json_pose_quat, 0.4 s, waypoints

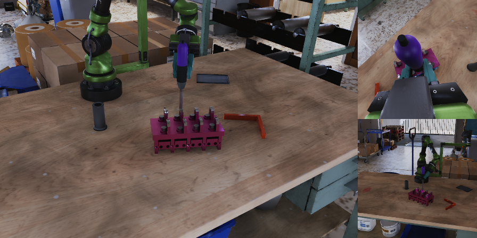R 442 101 224, 56 -46 -69, -64 -77 0, 31. Camera 1270 -463 631, -72 49 -49, 55 84 2
{"arm": {"position": [0.442, 0.101, 0.224], "rotation": [0.135, 0.865, -0.311, 0.371], "gripper": 0.031}}

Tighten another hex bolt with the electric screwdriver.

{"arm": {"position": [0.443, 0.100, 0.220], "rotation": [0.134, 0.863, -0.315, 0.371], "gripper": 0.000}}
